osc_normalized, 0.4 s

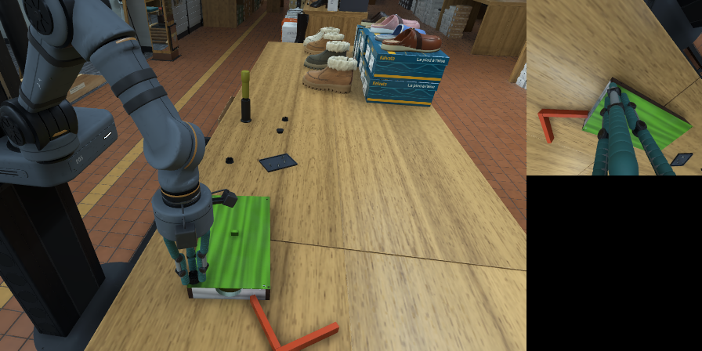R 506 -230 68, 0 -1 -100, -99 14 0, 23. Base. Camera 698 -637 610, -11 82 -57, 99 14 2

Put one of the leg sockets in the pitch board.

[-0.003, -0.001, -0.014, 0.001, 0.003, -0.001, 1.00, 0.000, 0.000, 0.000]
